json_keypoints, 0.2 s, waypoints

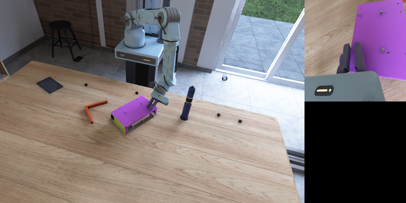R 603 270 92, 87 -32 -38, -34 -94 0, 11. Base. Camera 1325 427 825, -71 -14 -69, -26 96 7
{"arm": {"points": [498.6, 308.2, 138.2, 608.2, 284.8, 92.3, 597.5, 255.7, 92.2]}, "base": [0.0, 0.0, 0.000]}

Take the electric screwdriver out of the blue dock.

{"arm": {"points": [498.8, 308.1, 139.7, 608.3, 284.7, 93.8, 597.6, 255.6, 93.7]}}
